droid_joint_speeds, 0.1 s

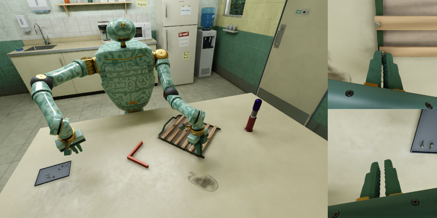R joints 106 40 -117 73 -102 98 -23, 542 -314 85, -26 -1 -97, 35 -93 -9, 9. L joints 67 -2 16 45 17 -108 52, 685 295 40, 17 9 -98, -46 89 1, 5. Torso joints 257. Base. Camera 1193 -9 692, -81 19 -55, 25 97 -3

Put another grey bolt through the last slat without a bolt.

[0.00, 0.01, 0.00, 0.01, 0.00, 0.00, 0.01, 0.91, -0.05, -0.03, 0.04, 0.15, 0.02, -0.12, 0.00, 0.95, 0.000, 0.000, 0.000, 0.00]
